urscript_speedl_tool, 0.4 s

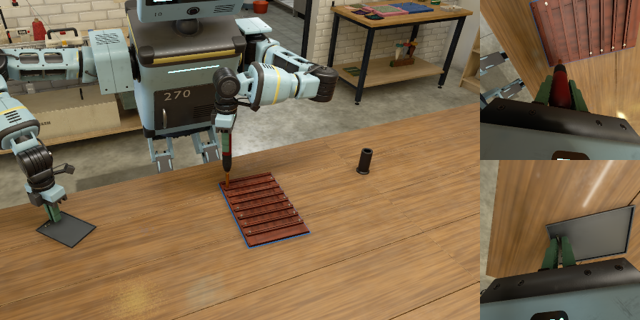R -558 824 882, 1 100 0, 89 0 -46, 9. L -35 656 1033, 0 100 0, -14 0 -99, 30. Base. Camera 1604, 1 57 82, 100 -1 0

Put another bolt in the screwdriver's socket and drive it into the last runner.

speedl(in_tool([-0.001, 0.000, 0.008, 0.00, 0.00, 0.00]), a=5) # right
rq_move(233) # right
speedl(in_tool([0.000, 0.000, 0.001, 0.00, 0.00, 0.00]), a=5) # left
rq_move(254) # left
set_base([0.000, 0.000, 0.000])
